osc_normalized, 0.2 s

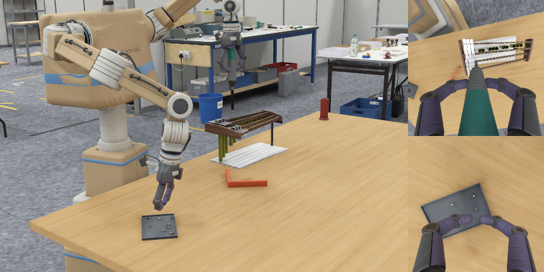R 392 -350 43, -22 -1 -98, -13 99 2, 10, tips 0 -14 130, 0 13 130. L 386 219 344, 0 0 -100, 42 91 0, 24, tips 0 22 130, 0 -19 130. Base. Camera 1088 -1553 640, -40 87 -27, 91 41 -3

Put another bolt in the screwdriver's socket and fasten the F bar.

[-0.001, 0.002, -0.096, -0.029, 0.013, 0.011, 0.84, 0.000, 0.000, 0.000, 0.000, 0.000, 0.000, 0.000, 0.000, 0.000, 0.000, 0.000, 0.000, 0.86, 0.000, 0.000, 0.000, 0.000, 0.000, 0.000, 0.000, 0.000, 0.000]
